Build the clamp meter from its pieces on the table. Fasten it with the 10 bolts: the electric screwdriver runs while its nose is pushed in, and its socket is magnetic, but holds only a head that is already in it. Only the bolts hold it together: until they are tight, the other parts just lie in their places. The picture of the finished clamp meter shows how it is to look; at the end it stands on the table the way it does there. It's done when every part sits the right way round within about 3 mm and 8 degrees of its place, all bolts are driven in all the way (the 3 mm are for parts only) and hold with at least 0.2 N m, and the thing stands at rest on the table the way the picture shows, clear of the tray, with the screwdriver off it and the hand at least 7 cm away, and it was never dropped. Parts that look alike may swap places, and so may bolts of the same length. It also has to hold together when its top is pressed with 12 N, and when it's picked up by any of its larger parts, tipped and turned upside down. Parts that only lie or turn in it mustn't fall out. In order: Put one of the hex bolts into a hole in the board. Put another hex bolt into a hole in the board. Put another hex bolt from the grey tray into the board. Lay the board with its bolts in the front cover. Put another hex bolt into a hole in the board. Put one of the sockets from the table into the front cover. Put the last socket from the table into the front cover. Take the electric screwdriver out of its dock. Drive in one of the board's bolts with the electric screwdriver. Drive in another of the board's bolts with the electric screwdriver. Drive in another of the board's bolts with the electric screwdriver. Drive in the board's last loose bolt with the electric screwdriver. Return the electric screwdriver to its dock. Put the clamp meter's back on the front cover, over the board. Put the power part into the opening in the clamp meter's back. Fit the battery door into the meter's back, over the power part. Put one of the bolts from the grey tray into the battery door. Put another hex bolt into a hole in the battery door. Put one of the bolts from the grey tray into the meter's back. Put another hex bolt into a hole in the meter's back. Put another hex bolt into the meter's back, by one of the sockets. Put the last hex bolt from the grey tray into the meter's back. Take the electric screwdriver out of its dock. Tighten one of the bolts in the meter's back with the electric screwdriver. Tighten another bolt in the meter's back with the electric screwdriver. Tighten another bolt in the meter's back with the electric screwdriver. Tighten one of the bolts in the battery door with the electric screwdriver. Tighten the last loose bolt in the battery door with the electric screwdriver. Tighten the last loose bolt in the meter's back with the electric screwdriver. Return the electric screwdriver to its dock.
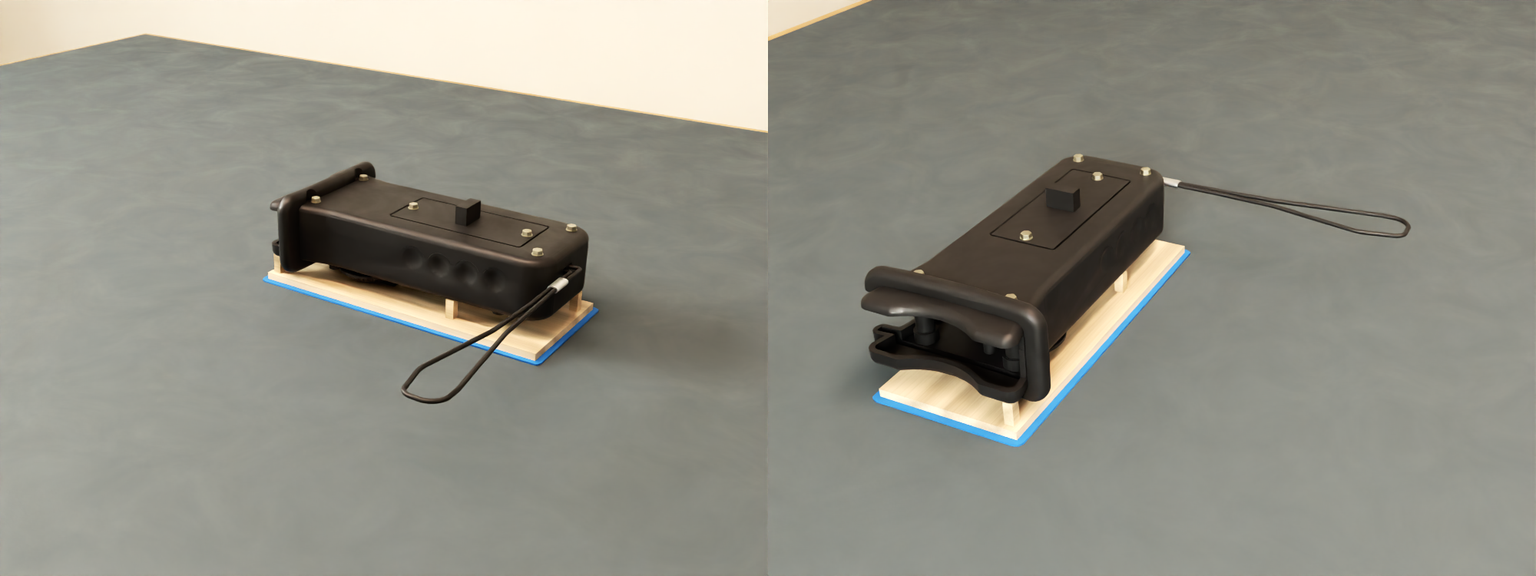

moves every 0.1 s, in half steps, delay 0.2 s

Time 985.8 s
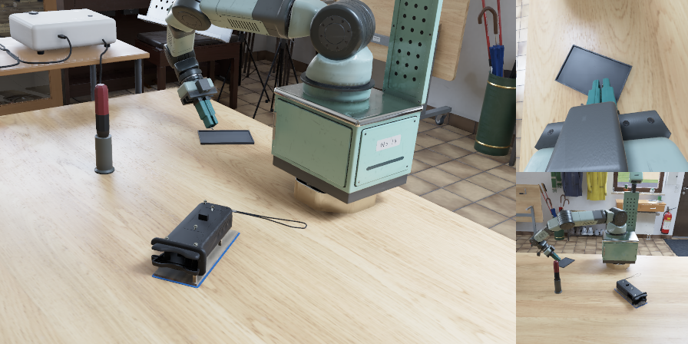C523 R477652673546574451428498430006e469563637

R479452475494462514500
R475446472492456515500
R475444467490452516500
R475442466488448517500
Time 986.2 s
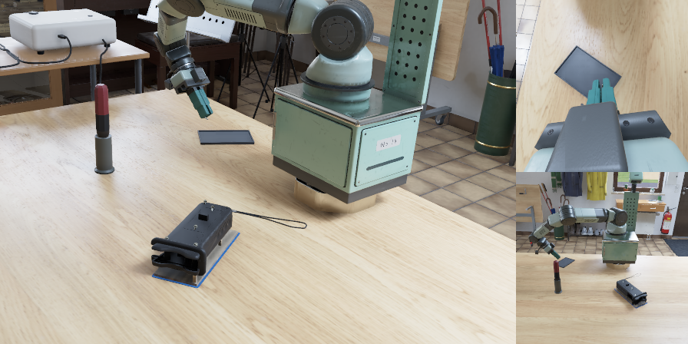C523 R472640668550578462454487412006e466551627

R475440466487448515500
R475442466487448515500
R477448467486450513500
R477456467487448511500
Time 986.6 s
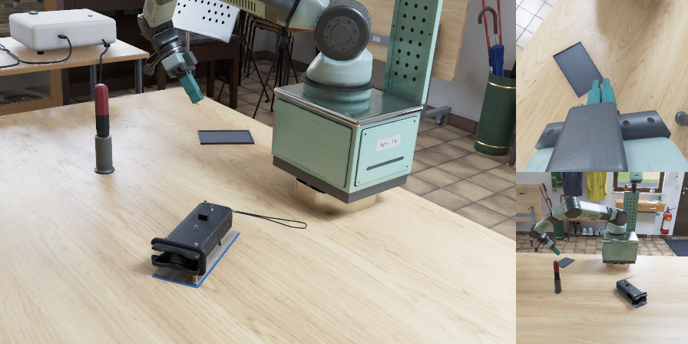C523 R467629661553581473488476404006e466537615

R478464464487448511500
R478466459486448509500
R480466459486448509500
R483474460486448507500
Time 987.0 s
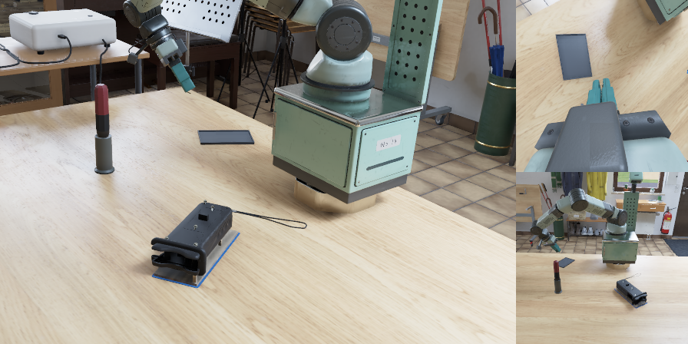C523 R462619652554583488533466412006e468526604

R483480460485446505500
R485486460485446505500
R484490459485446505500
R485494460486446502500
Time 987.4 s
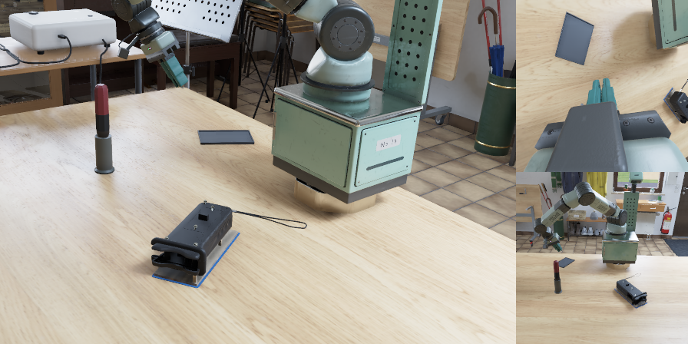C523 R459616644553585499563460433006e472518596

R487496460487446502500
R489498459487444500500
R491502458487444500500
R493504454486444498500e522474481
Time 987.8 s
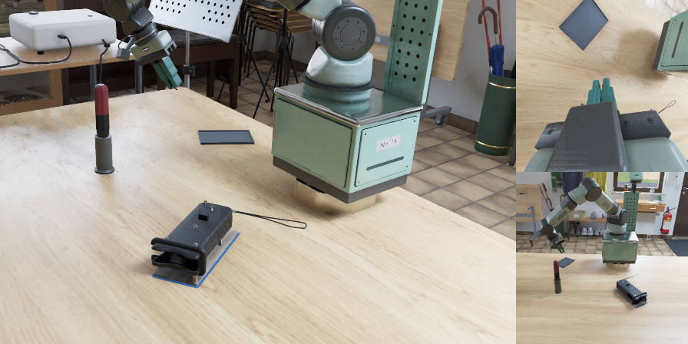C523 R456615635549586512584456468006e476512589

R495502453486444498500
R493500454486444498500
R493500454488444497500
R495502453488442494500
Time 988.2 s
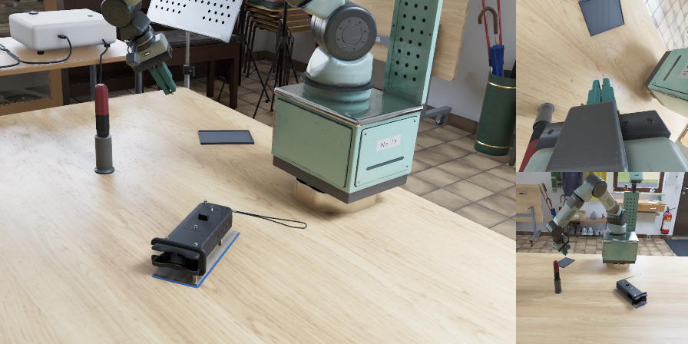C523 R455615626543587522588454510006e481507584

R495502453488444494500
R498502454488444493500
R502500454489444492500
R504500454490442494500
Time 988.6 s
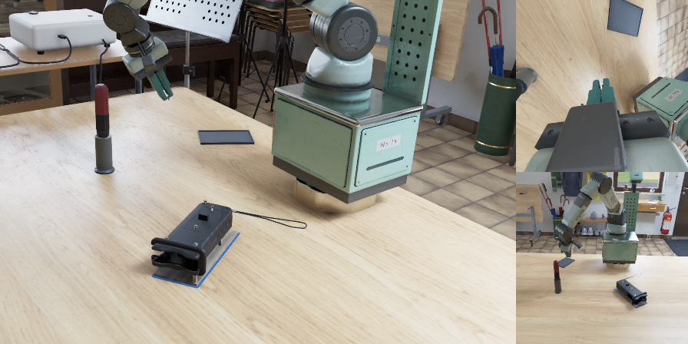C523 R454616615535588531572453551006e485503579

R503498452492442493500
R502498454491444491500
R501500455493444490500
R502502454493444490500
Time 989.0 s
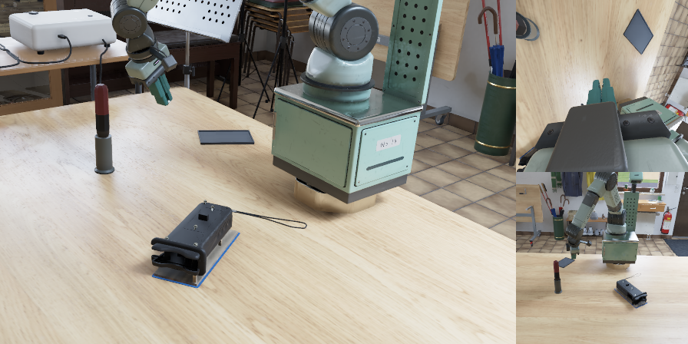C523 R454615605525589539540454579006e490499575

R506502453493442490500
R507500454495442489500
R510500455497442488500
R510498455495444489500
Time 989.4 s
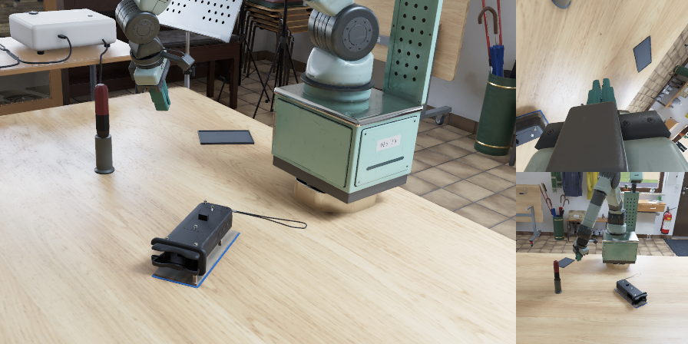C523 R455616595514589543499457590006e495497572

R513498454497442488500
R513500454497444488500
R516502455498444487500
R517502456499444489500
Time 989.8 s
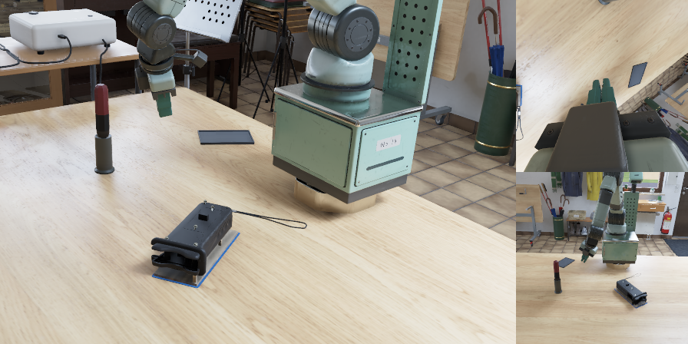C523 R458615584501590544453462580006e500494569

R518500454499442489500
R519500453499442489500
R522502454501442488500
R524506453501442488500
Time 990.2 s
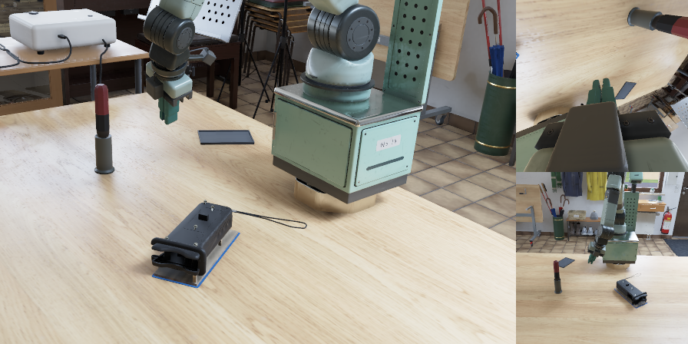C523 R461616575491590542424466556006e504492567

R526508457502444490500
R528510457504442489500
R527512458504442489500
R528516457504440489500e509500487
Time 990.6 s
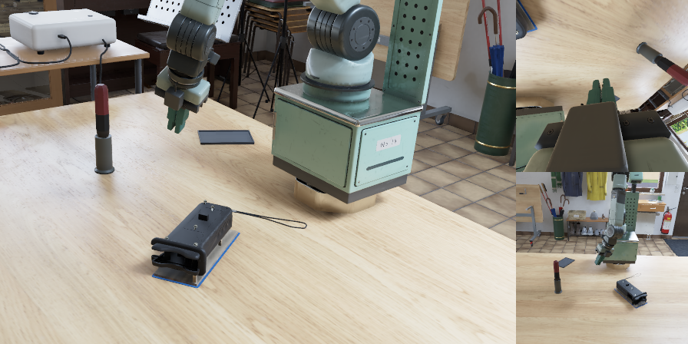C523 R467617566481590538405473517006e508491563

R528518457505442491500
R532520456505440491500
R535524458505440493500
R536526460505442493500
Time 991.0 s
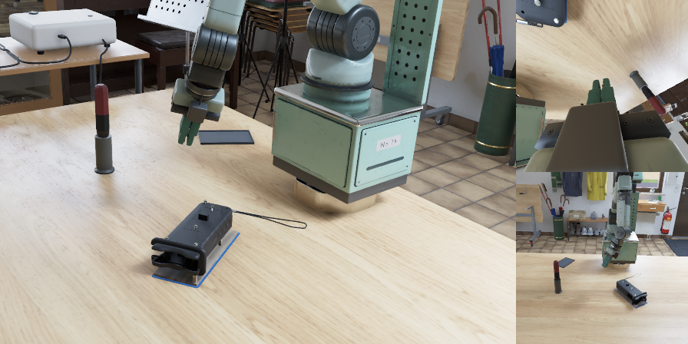C523 R473621556472591531406480473006e511492559

R536526460505440493500
R537528462505440493500
R543530464508440494500
R543528466509440496500
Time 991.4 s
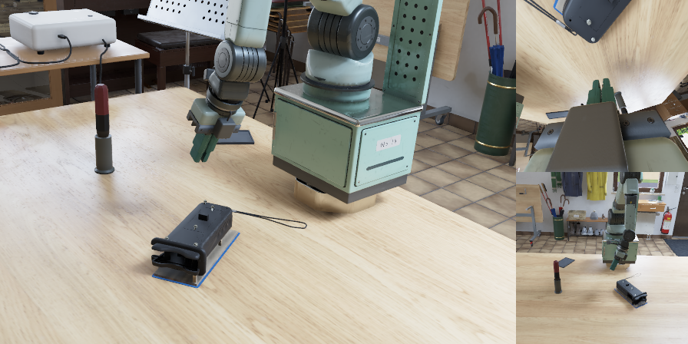C523 R481627548465592520426487434006e515494551

R545524465507440497500e507516472
R546526467507442497500
R542528473505446497500
R539532479505454497500
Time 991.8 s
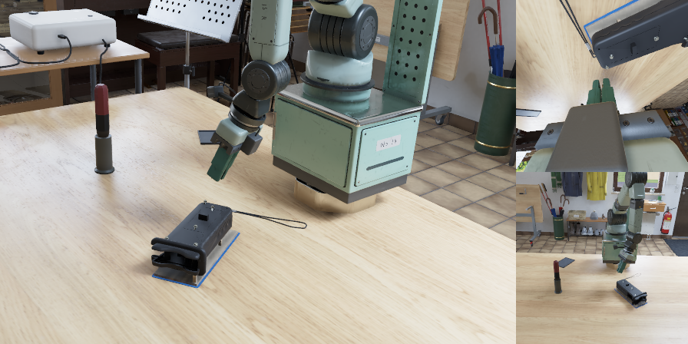C523 R491633540461592510462494408006e517498544

R531532485504464498500
R523530489502474499500
R515526490502484499500
R506520495502492499500
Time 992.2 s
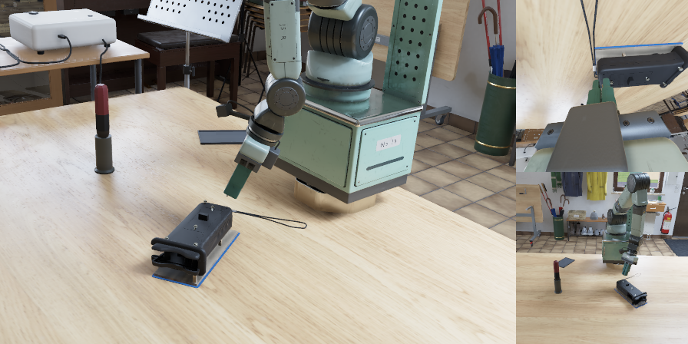C523 R498640536461592501491497400006e513504538

R501512497
R498506501
hold
hold
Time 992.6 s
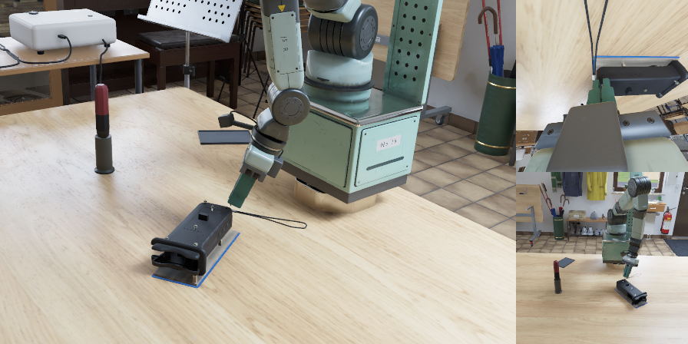C523 R499643536461592500493498400006e512508536

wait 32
R497502499
R493504499
R491506500e486508502
R493506499
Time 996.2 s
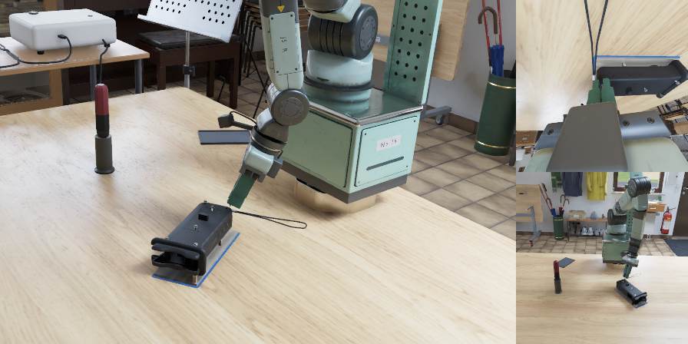C523 R498643536461592500493498400006e511508536

hold
hold
hold
hold
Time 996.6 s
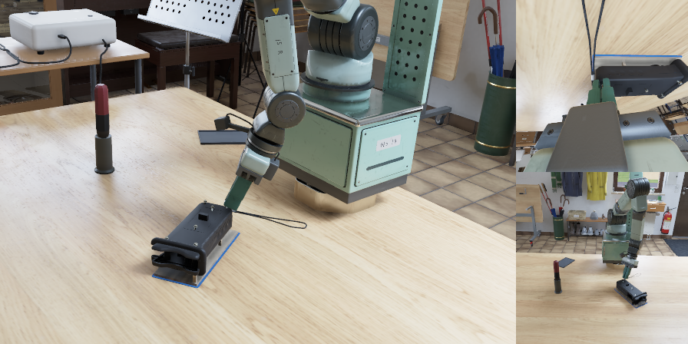C523 R497644536461592501493498400006e510509536

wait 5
R498502501
hold
R500502500
R502502499
hold
R500502500
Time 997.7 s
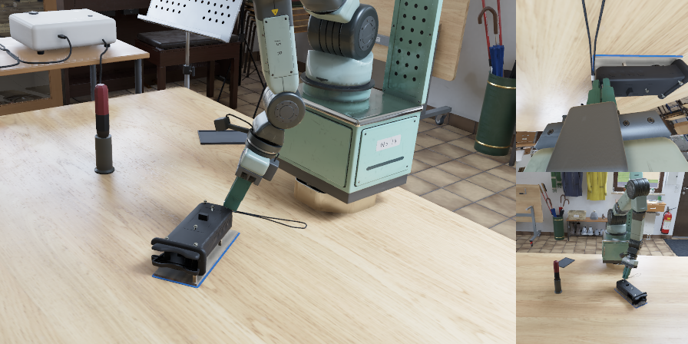C523 R497644536461592501493498400006e509509536

hold
R500502500
hold
R500502500
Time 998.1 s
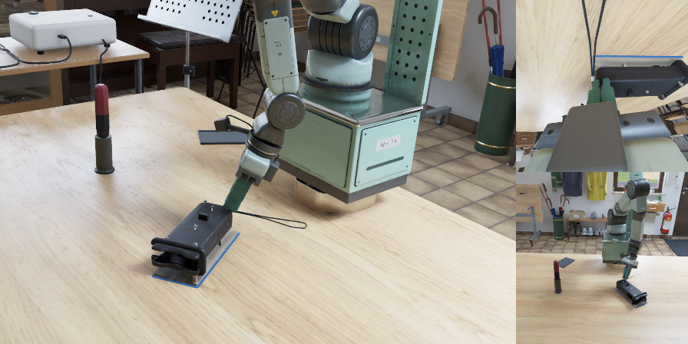C523 R497645536461592501493498400006e509510536

hold
hold
hold
hold
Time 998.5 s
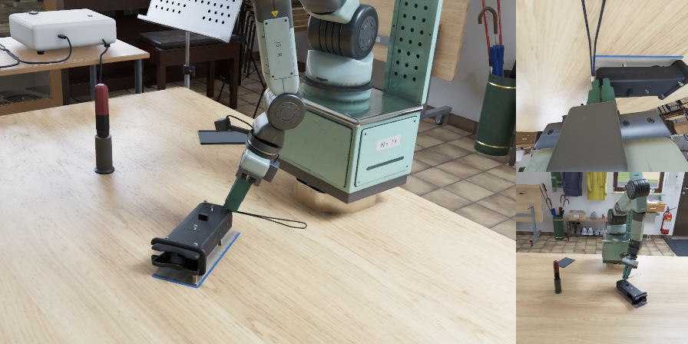C523 R497645536461592501493498400006e509510536

hold
hold
hold
hold
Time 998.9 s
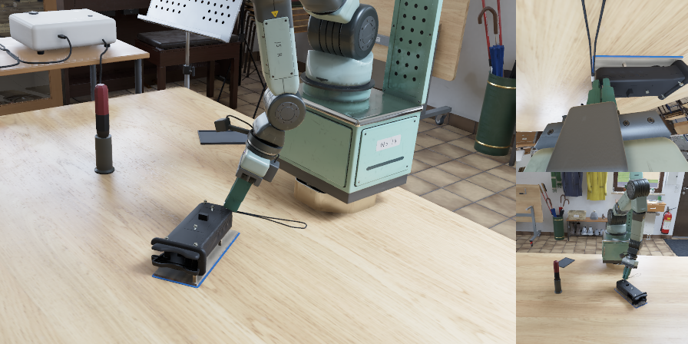C523 R497645536461592501493498400006e509510536

hold
hold
Re448512530
hold
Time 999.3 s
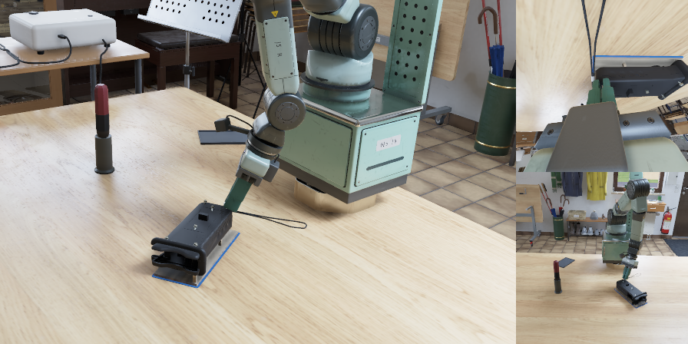C523 R497645536461592501493498400006e509510536

hold
R502500499
R501498497500500500514
R501498497500500500504
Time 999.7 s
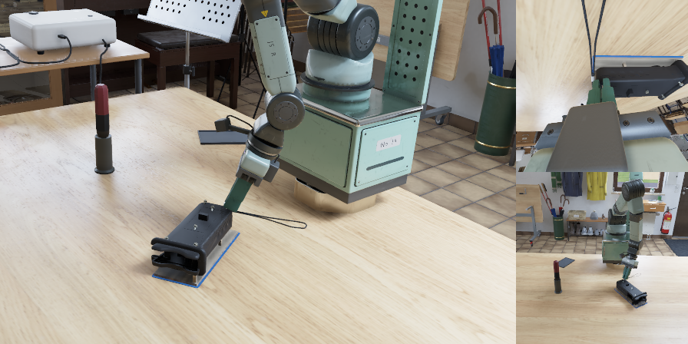C523 R497645536461592501493498400006e503511540

hold
hold
hold
hold
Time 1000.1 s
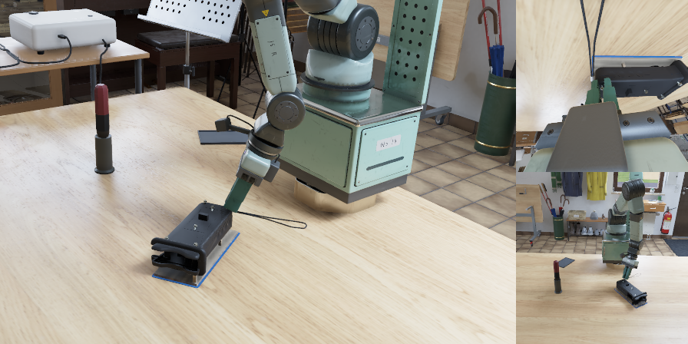C523 R497644535461592501493498400010e503511540

hold
hold
hold
hold
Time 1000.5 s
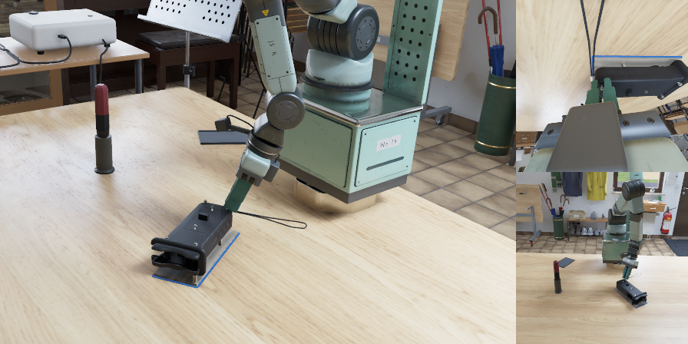C523 R497644535461592501493498400010e503511540

hold
hold
hold
hold
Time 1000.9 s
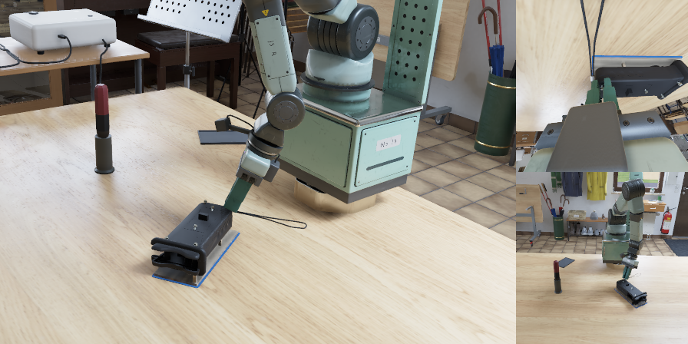C523 R497644535461592501493498400010e503511540

hold
hold
hold
hold
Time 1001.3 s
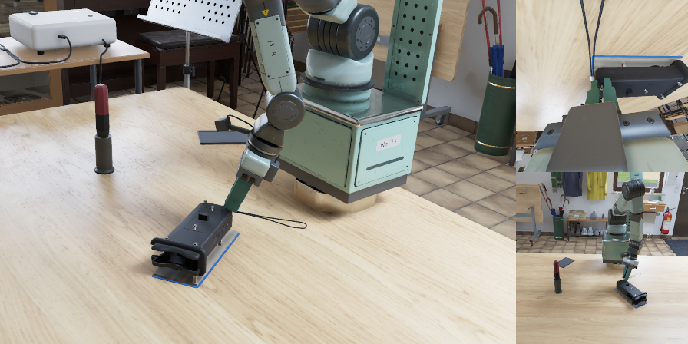C523 R497644535461592501493498400010e503511540

hold
hold
hold
hold
